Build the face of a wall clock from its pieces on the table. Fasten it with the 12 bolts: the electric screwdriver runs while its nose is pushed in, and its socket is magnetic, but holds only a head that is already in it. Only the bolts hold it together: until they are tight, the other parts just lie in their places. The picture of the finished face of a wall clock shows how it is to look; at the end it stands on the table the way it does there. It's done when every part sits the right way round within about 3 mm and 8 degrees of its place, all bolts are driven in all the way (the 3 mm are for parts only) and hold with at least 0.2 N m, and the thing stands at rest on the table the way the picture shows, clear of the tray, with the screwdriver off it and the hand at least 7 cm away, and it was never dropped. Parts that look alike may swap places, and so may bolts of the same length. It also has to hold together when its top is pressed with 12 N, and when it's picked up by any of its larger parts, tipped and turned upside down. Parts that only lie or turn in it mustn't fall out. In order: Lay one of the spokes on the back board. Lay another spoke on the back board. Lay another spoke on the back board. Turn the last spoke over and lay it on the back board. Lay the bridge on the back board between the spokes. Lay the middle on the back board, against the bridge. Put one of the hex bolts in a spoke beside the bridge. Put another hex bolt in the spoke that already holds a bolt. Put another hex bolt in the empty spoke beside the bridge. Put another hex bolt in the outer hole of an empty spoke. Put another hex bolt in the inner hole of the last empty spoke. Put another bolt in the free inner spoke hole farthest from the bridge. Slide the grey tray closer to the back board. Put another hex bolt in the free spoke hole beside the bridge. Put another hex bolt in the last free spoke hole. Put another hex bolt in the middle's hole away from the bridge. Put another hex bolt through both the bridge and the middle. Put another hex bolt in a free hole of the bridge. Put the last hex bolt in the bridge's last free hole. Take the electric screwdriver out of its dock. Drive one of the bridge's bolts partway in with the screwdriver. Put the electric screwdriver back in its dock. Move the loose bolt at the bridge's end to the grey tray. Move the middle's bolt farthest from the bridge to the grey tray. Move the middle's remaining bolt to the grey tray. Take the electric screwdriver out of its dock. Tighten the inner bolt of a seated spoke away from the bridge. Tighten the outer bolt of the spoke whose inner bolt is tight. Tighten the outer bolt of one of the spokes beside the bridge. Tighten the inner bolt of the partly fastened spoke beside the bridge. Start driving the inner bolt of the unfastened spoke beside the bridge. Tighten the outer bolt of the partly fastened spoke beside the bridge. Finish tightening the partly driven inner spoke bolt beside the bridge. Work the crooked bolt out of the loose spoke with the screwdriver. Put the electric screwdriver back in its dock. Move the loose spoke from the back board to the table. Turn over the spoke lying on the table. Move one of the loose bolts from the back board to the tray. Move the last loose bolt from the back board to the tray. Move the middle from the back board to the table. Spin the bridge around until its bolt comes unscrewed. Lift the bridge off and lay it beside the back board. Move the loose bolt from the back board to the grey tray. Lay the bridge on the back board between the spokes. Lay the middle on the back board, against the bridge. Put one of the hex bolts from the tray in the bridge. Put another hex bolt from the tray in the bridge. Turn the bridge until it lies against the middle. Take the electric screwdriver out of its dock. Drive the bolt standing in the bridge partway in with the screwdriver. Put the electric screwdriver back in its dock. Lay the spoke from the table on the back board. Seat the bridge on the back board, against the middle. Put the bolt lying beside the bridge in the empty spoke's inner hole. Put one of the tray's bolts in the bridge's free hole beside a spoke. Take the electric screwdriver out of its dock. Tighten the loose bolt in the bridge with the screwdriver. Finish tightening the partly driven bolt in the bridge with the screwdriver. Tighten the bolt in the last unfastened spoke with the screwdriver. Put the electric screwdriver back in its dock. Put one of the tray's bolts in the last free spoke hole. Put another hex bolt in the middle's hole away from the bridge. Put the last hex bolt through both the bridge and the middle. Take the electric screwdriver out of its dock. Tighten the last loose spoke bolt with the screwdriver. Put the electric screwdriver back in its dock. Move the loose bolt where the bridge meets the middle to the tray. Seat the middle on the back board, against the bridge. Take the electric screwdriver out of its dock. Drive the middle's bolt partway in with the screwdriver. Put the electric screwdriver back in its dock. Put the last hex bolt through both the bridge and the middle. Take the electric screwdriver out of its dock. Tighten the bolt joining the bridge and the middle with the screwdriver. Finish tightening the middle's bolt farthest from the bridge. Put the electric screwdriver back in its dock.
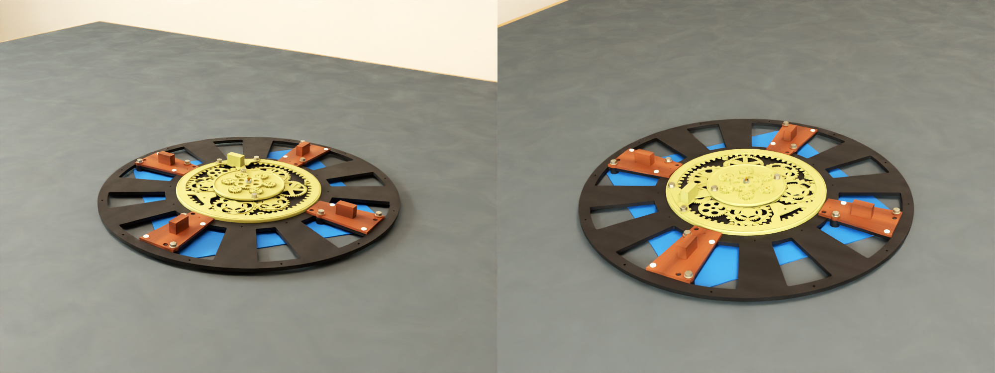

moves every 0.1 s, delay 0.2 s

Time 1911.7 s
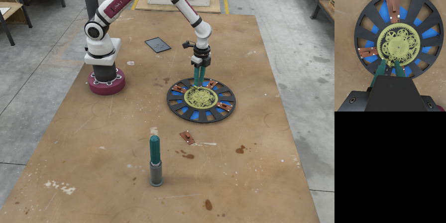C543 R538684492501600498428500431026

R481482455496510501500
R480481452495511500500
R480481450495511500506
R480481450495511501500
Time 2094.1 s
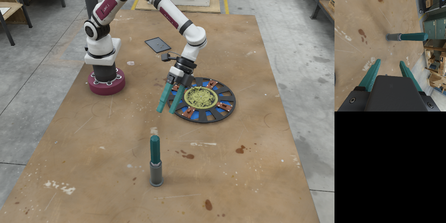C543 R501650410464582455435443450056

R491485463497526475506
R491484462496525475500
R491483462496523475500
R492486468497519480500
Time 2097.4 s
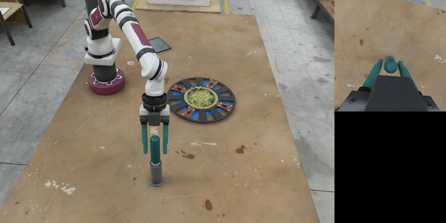C543 R493659376499594465400499501046

R500505497499500500460
R500502499499500500460
R500501500500500500460
R500500500
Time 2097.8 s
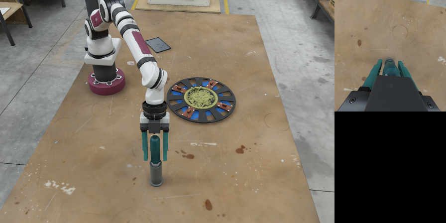C543 R493664374499593464400499500046

R500500500500500500470
R500500500
hold
hold
hold
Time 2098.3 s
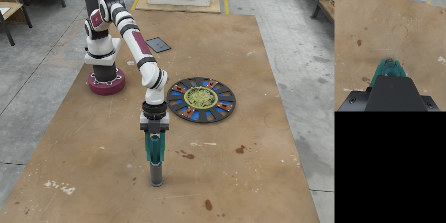C543 R493664374499593464400499500028

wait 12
R500499500
R500496499
R500491499
R500481499
R500470500
R500461500
R500456500
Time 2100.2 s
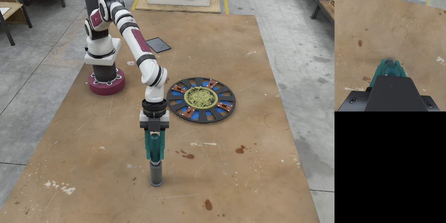C543 R493661374499593464400499500028

R500454501
R500458501
R501470500
R501482499
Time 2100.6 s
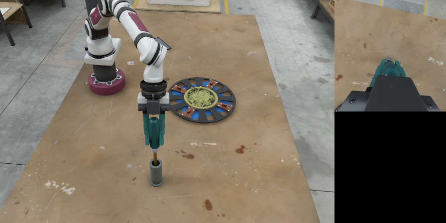C543 R493643374499593464400499500028

R500492499
hold
hold
hold
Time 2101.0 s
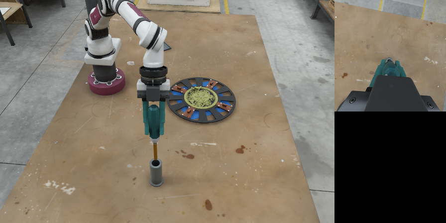C543 R494635374499593464400499500028

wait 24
R502499504500497500500
R505500509500494500500
R511502519500488500500
R517503529501481500500
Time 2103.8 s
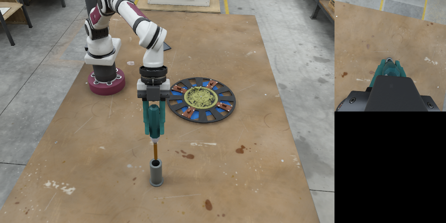C543 R494635375500593464400499498028

R521504538501475500500
R522505544501472500500
R522506547501471500500
R521507548501470501500
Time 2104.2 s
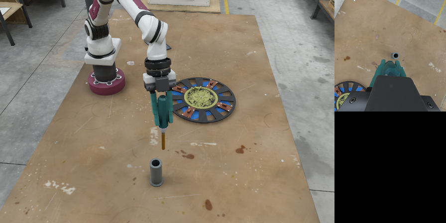C543 R500636385509593465404499474028

R520507549501468501500
R519507548501468500500
R519506548502468500500
R519506549502467501500
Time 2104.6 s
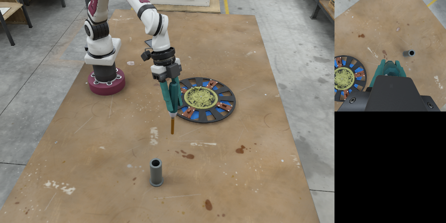C543 R510640407524593473427498431028

R518506550501467500500
R518506551501467500500
R518507553501466500500
R517508553501465500500
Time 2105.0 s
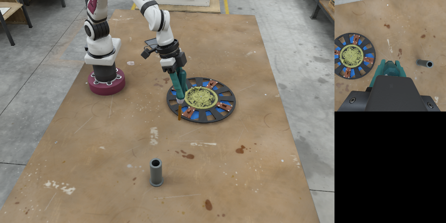C543 R517643428533593486466498406028

R515509552501465500500
R514507551501465500500
R512507552501464500500
R511508551501464500500
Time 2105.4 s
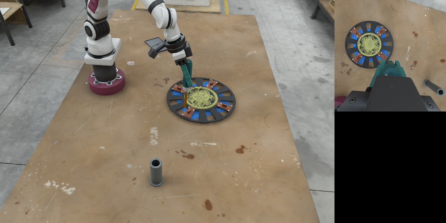C543 R523646447535594501508498400028

R511510552501463500500
R510511552501463500500
R509510551501463500500
R508510551501463500500
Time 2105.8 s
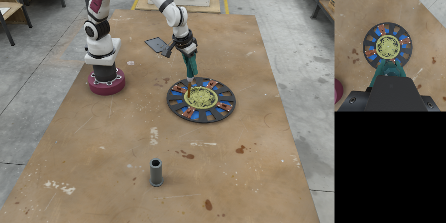C543 R528651471528594520562499422028

R507510550502464500500
R507509548502465500500
R506507539501471500500
R504505527501479499500
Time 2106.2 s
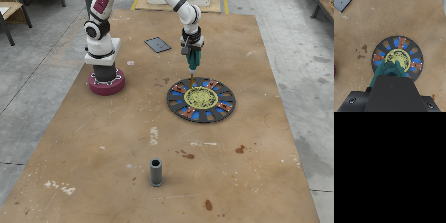C543 R531655492513594532593500463028

R502503515501488499500
hold
hold
hold
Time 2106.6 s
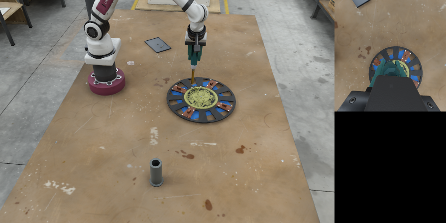C543 R533658502505594535599499489028

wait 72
R500500498
R500502496
R499503495
R499504495
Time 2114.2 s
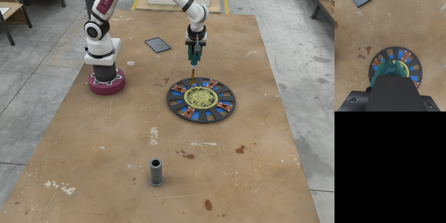C543 R533658502505594535599499489028

R500503496
R500503497
hold
R500500499
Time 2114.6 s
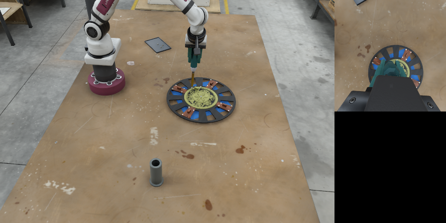C543 R533659500505594535599499488028

hold
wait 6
R500500500
R500501500
R500502500
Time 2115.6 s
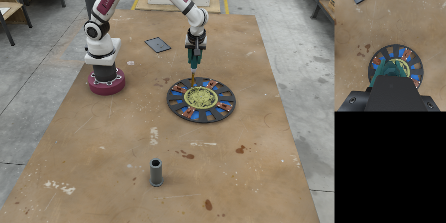C543 R533660500505594535599499488028

R500502500
R500502500
R500502500
R499502500
